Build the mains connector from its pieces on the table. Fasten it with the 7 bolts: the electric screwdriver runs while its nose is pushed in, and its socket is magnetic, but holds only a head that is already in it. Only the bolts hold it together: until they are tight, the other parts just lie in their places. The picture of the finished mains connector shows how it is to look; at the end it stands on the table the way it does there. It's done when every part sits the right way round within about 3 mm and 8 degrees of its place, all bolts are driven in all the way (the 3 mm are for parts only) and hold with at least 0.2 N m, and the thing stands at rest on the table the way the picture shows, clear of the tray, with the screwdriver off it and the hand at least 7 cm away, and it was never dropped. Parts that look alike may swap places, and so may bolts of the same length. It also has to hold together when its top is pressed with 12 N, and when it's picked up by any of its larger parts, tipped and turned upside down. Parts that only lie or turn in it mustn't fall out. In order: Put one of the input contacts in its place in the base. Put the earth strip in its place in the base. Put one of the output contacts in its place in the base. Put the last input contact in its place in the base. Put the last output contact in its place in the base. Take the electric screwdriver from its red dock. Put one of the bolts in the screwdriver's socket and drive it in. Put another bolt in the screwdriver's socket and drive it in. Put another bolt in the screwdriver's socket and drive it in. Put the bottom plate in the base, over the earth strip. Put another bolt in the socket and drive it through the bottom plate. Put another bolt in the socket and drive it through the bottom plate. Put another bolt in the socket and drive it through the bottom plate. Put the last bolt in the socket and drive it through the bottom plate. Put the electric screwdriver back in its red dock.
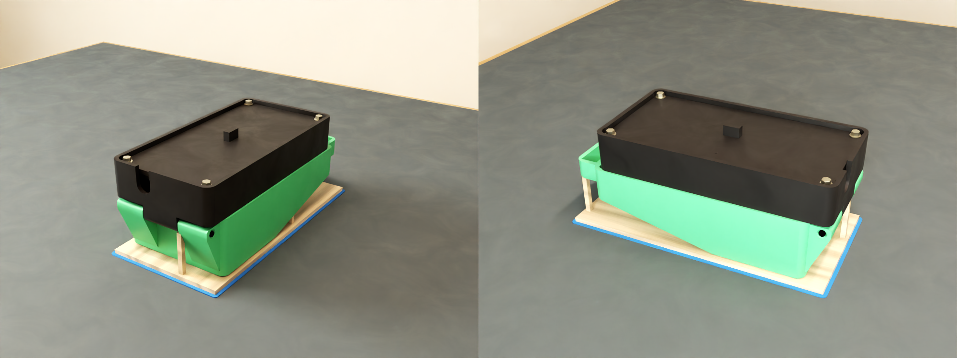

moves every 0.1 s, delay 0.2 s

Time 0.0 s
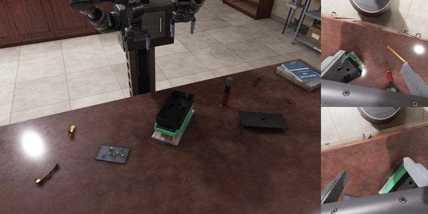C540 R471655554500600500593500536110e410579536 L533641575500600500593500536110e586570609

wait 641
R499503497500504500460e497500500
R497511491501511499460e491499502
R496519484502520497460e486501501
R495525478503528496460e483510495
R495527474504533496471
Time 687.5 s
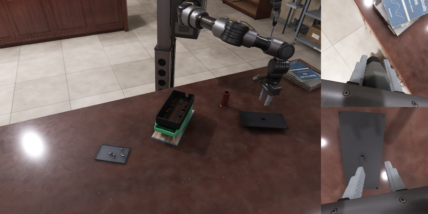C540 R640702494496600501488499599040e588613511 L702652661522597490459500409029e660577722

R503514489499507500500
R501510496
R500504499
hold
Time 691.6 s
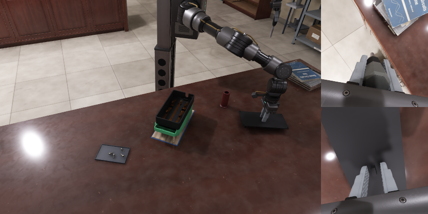C540 R642724489496600500506500600024e595628517 L702652661522597490459500409029e660577722

hold
hold
hold
hold
hold
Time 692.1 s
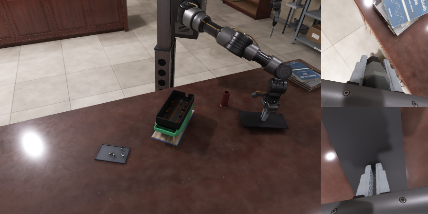C540 R642724489496600500506500600007e596628517 L702652661522597490459500409029e660577722

R500498501
R500493501
R500486500
R499478499
R499475500
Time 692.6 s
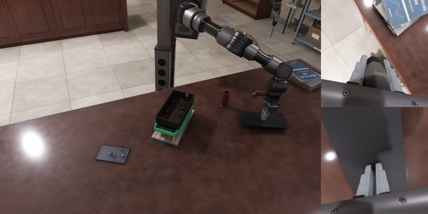C540 R642722489496600500506500600007e595626516 L702652661521597490459500409029e660577722

R500476500
R500483500
hold
R499497500
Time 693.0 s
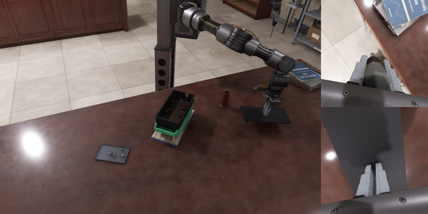C540 R642713489496600500506500600007e593621514 L702652661522597490459500409029e660577722

hold
hold
hold
hold
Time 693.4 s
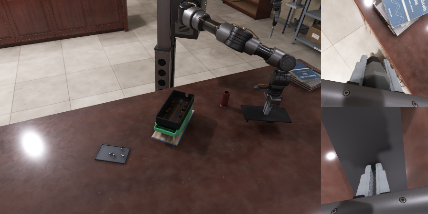C540 R642712489496600500506500600007e593620514 L702652661522597490459500409029e660577722

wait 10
R500494500
R500484500
R500471500
R499460500
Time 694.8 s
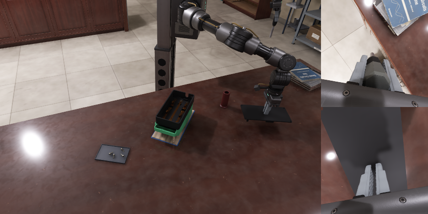C540 R642710489496600500506500600007e593619514 L702652661521597490459500409029e660577722

R500455500e496472498
R500457500
R500464500e498473502
R499474500
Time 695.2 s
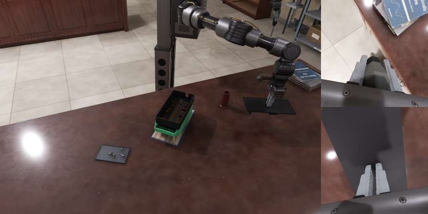C540 R642694489496600500506500600007e591609513 L702652661522597490459500409029e661576722

R499482500
hold
R499497500
hold
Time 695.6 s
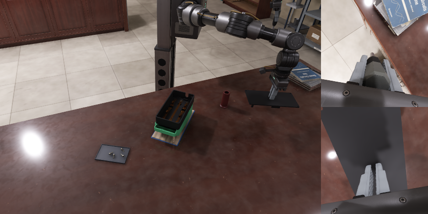C540 R642686489496600500506500600007e590603514 L702652661521597490459500409029e660577722

hold
hold
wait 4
R498499500 L499499499 B500500495
R491499496500502500500 L499499492500501500500 B500500484
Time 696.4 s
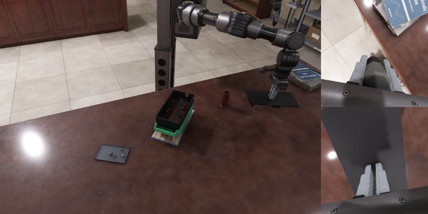C540 R642687488496600500506500600007e590603514 L702652661522597490459500409029e660577722

R478499488500504499500 L499499481500504500500 B500500468
R465500480501506499500 L497498468500506500500 B501500454
R458501478501506499500 L494497462501506499500 B500500443
R459501482501506500500 L492498463501506499500 B500500434
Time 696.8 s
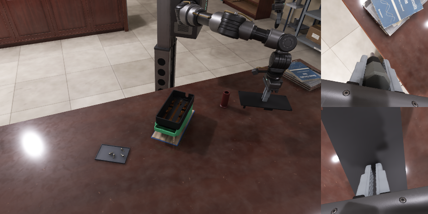C540 R621686478496600500518500598007e571603507 L702652643520597487449499414029e665577707

R464499489500505500500e469498492 L493499472500505500500 B499500428
R470497495500504500500 L493498479499504500500 B500500423
R479497499500503500500 L494498486499503500500 B499500422
R486498500 L495498491 B499500422
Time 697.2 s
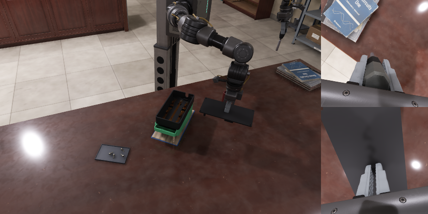C540 R568687462497600502544499590007e527603502 L690652598516597483427500431029e668578670

R496499500 L498499497 B499500428
R505499500 L502499505 B499500433
R517498500500498500500 L508499512500498500500e507495510 B499500444
R526497500499496501500 L514499519500496500500 B499500455
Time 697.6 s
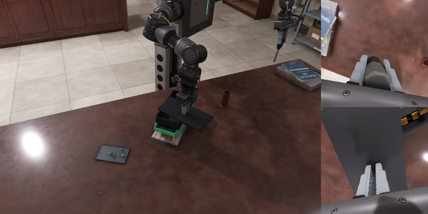C540 R523687461498600503564499577007e492603508 L672652566512597480414500450029e666578642

R535497499499495501500 L517499524500495500500 B499500468
R541499497500494500500 L520500528500495500500 B499500482
R545498496500494500500 L522499529499494500500
R542498496500494500500 L521499528500494501500
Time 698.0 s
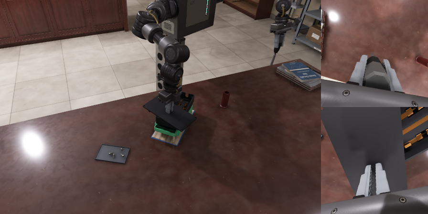C540 R515687462498600503566499575007e488603512 L668652561511597479412500453029e670577636

R533498498499495500500 L517500523500495501500
R519499499 L509499515
R507500500 L502498506
R500500500
